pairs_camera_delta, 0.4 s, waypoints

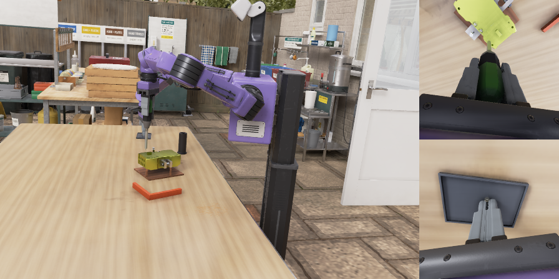R -358 -34 2174, -3 96 27, -41 -26 88, 2. L -247 -111 1565, -8 96 25, -32 21 -92, 32. Base. Camera 1320, 7 -96 -25

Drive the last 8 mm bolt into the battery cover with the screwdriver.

R: position x=+0 y=+0 z=+0 rotation rx=-0.1 ry=+0.1 rz=-0.1 grip=+2 | L: position x=+0 y=+2 z=+2 rotation rx=+0.2 ry=-0.4 rz=-0.2 grip=-6 | base forward=+0 left=+0 turn_left=-0.1
